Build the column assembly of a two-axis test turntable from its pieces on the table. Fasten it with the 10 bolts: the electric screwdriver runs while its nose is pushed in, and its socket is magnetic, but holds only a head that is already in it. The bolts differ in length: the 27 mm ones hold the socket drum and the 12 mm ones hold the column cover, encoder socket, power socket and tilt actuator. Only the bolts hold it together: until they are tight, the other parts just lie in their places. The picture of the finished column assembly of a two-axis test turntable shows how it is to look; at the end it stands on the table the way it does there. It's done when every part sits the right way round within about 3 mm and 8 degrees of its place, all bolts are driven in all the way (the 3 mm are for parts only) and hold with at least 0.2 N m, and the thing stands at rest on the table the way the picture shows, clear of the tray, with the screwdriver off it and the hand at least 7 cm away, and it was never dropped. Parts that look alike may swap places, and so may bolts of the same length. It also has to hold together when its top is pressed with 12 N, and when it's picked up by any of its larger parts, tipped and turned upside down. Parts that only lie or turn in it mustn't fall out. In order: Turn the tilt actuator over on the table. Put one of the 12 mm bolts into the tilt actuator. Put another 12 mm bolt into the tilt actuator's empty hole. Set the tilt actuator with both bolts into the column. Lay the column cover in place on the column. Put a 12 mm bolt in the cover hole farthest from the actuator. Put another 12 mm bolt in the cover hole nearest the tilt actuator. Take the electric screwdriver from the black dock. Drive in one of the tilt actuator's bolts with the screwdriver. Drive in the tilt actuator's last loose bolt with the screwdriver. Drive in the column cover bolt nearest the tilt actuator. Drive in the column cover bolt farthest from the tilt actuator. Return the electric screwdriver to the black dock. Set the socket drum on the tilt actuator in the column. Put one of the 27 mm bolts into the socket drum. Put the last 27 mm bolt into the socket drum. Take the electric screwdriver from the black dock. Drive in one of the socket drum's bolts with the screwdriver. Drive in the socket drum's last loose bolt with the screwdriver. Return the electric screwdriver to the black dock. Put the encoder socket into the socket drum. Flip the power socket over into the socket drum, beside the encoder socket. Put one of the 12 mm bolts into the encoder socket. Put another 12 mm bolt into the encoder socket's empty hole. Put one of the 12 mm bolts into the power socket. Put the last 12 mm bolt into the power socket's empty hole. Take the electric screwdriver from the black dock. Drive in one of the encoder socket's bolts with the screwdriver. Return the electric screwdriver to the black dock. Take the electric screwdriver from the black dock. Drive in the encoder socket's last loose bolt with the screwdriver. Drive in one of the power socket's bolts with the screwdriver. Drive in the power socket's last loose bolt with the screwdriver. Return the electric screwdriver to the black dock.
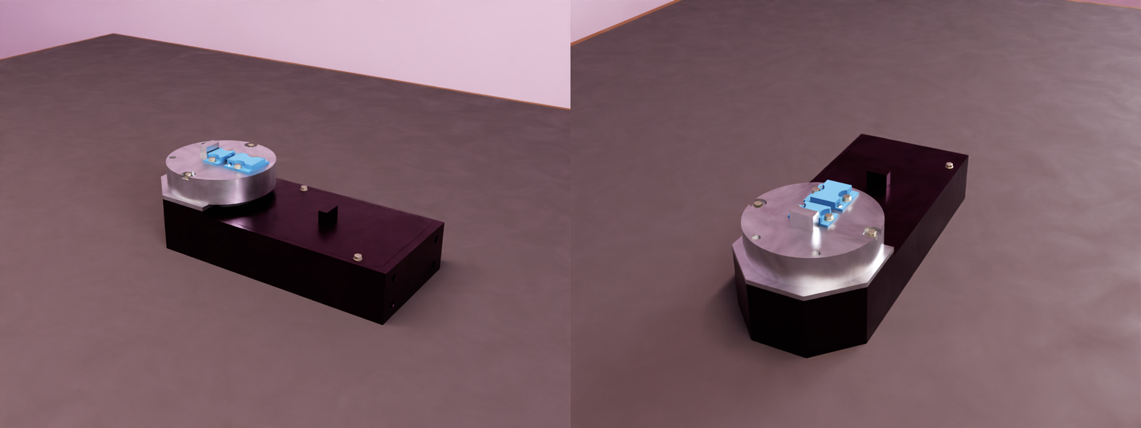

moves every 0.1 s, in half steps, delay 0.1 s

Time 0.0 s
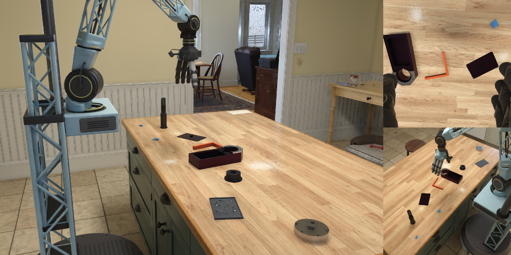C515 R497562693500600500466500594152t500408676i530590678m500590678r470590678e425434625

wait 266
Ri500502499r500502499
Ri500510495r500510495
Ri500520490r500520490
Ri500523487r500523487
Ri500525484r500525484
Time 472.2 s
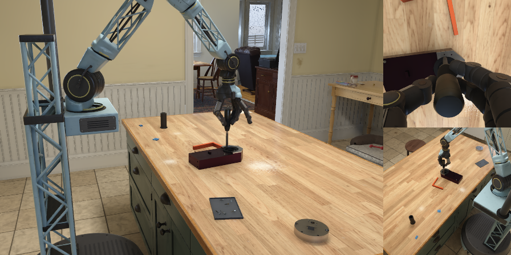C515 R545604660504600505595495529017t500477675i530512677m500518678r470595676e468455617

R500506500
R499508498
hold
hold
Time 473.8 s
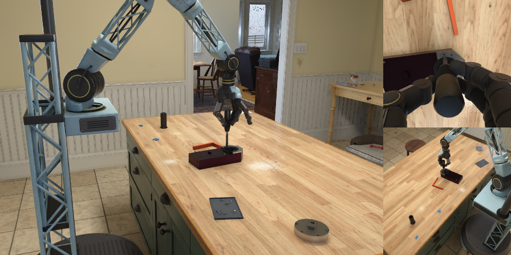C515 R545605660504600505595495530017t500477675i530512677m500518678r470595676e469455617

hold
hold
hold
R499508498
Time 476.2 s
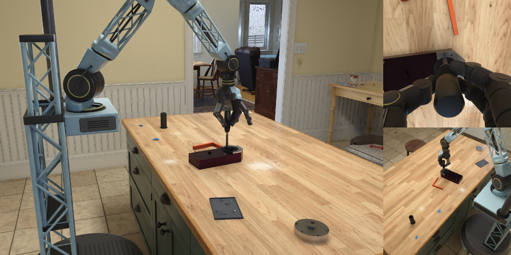C515 R545605660504600505595495530017t500477675i530512677m500518678r470595676e469456617

hold
hold
hold
hold
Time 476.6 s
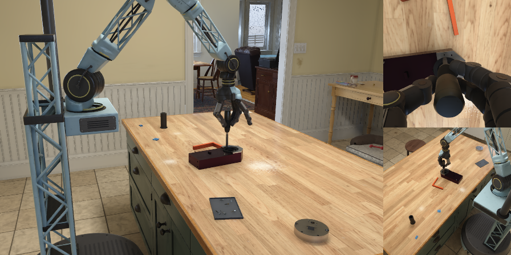C515 R545605660504600505595495530017t500477675i530512677m500518678r470595676e469456617

R499508498500502500500i500487494m500481492
hold
Re478488594
hold
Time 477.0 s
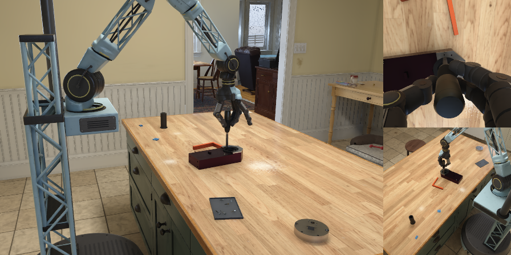C515 R545606660504600505595495529017t500478675i530511677m500518678r470595676e469456617

R500500504i500487495
R501494502
R501490497
R500484500
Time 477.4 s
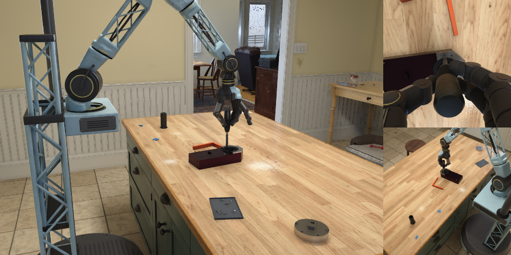C515 R545605660504600505596495529017t500477675i530511677m500518678r470595676e466454628

R499480503
R499480498
R501490497
hold
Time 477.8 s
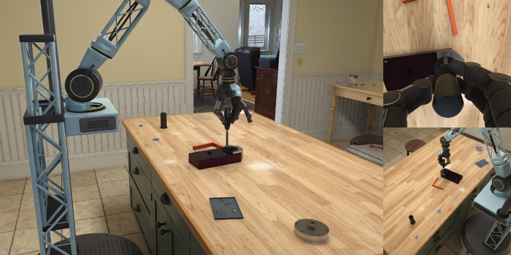C515 R545602660504600505596495529017t500477676i530511677m500518678r470595676e464452628

hold
hold
hold
hold
hold
hold
hold
hold
hold
hold
hold
hold
hold
hold
hold
hold
hold
hold
hold
hold
Rt500520492
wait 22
Ri500488495
R501496494
R505494485
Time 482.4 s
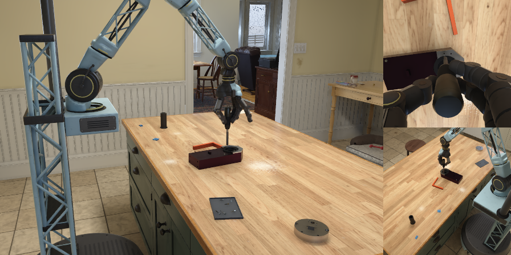C515 R545602660504600505596495529017t500477676i530511677m500518678r470595676e464452628

R514490470
R525490456499500503500
R528492447
R529494444
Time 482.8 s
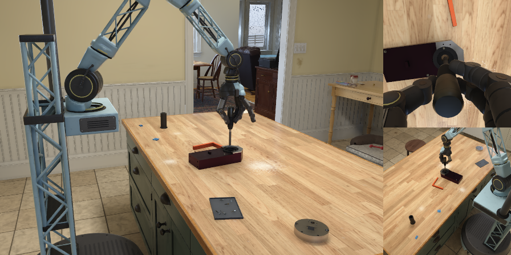C515 R549600653503600504596496529017t500477676i530511677m500518678r470595676e465452625

R523494453
R515496467498500501500
R508496483
hold
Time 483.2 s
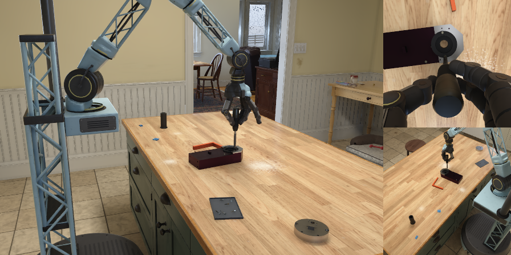C515 R553599644502600504596497529017t500477676i530511677m500518678r470595676e467454621

R499498498
hold
hold
hold
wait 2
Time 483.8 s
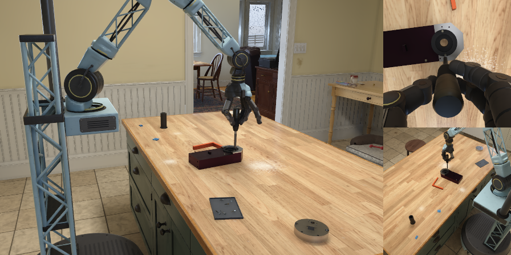C515 R553599644502600503596497529017t500477676i530511677m500518678r470595676e467454621

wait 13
R499500503
R499504506
R499508506
R499510506
R498510504
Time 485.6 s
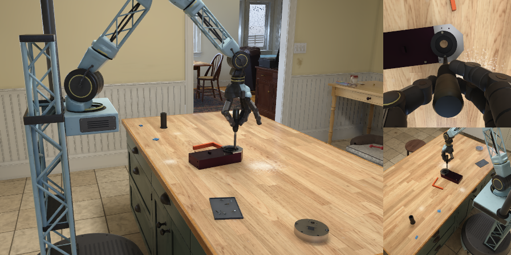C515 R553601645502600503596497529017t500477676i530511677m500518678r470595676e467454622

R498508504
hold
R500500500
hold
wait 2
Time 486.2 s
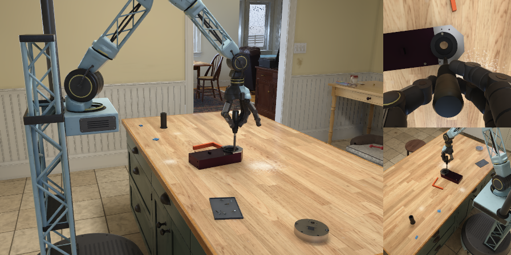C515 R553602645502600503596497529017t500477676i530511677m500518678r470595676e468455622

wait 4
R500500500
R500504500
R500508500
R500508500
R500510500
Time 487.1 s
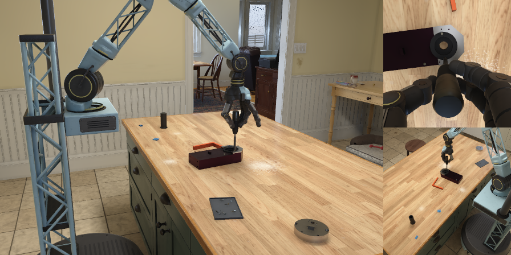C515 R553603645503600504596497529017t500477676i530511677m500518678r470595676e469455622

hold
hold
hold
R497506499
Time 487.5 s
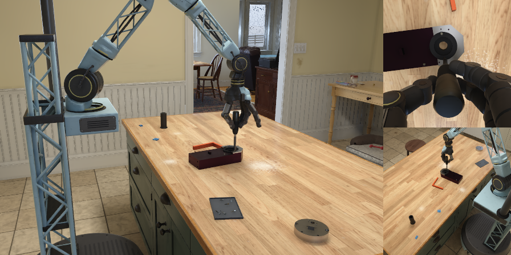C515 R553604645503600504596497529017t500477675i530511677m500518678r470595676e469456622

hold
R497506499
hold
R500506500
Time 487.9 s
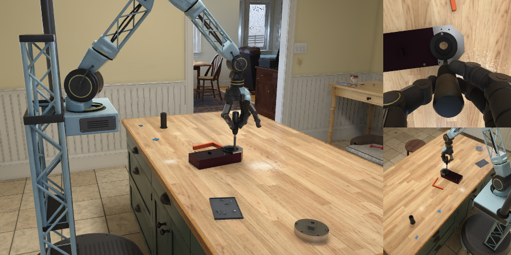C515 R553604645503600504596496529017t500477675i530511677m500518678r470595676e469456622

R500506500
hold
R497508499
hold
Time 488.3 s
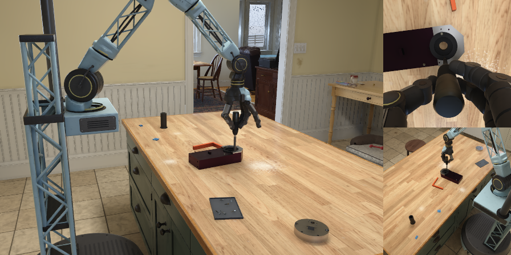C515 R553604645503600504596496529017t500477675i530511677m500518678r470595676e469456622

hold
R500506500
hold
R500508500
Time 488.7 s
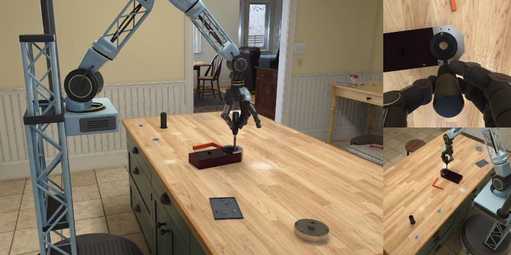C515 R553604645503600504596496529017t500477675i530511677m500518678r470595676e469456622

hold
hold
hold
hold
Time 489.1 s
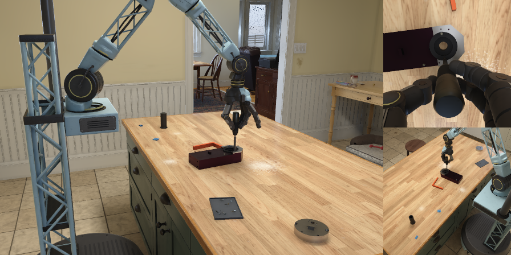C515 R553605645503600504596496529017t500477675i530511677m500518678r470595676e470456622

R497508499
hold
hold
hold
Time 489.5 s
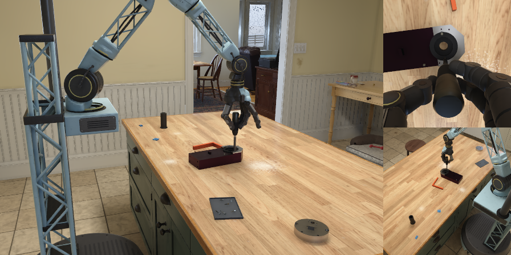C515 R553605645503600504596496529017t500477675i530511677m500518678r470595676e470456622

hold
hold
R500508500
hold
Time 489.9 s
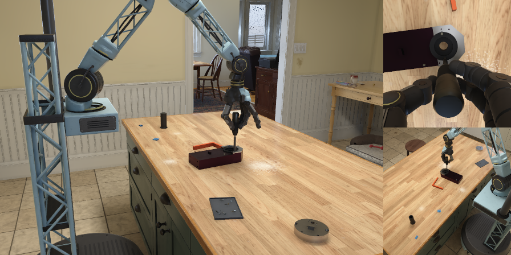C515 R553605645503600504596496529017t500477675i530511677m500518678r470595676e470456622

hold
hold
hold
Ri500489496
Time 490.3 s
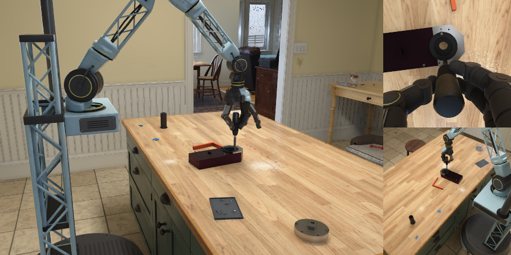C515 R553605645503600504596496529017t500477675i530511677m500518678r470595676e470456622

R497508499
hold
hold
hold
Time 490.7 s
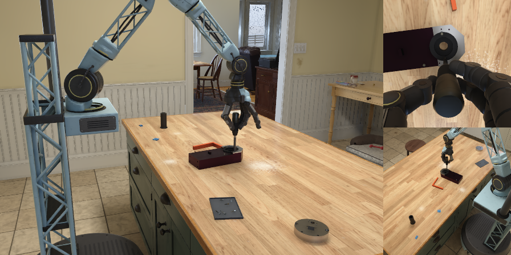C515 R553605645503600504596496529017t500477675i530511677m500518678r470595676e470456622

hold
hold
hold
R500508500
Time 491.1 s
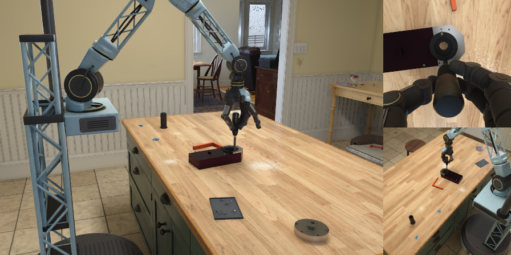C515 R553605645503600504596496529017t500477675i530511677m500518678r470595676e470456622

hold
hold
hold
hold
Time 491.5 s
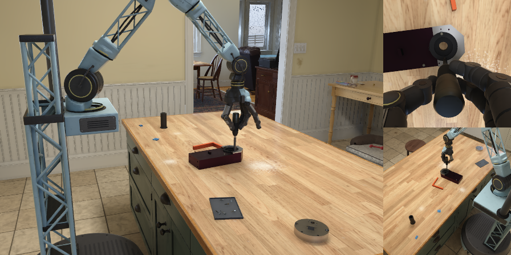C515 R553605645503600504596496529017t500477675i530511677m500518678r470595676e470456622

hold
hold
R497508499
hold
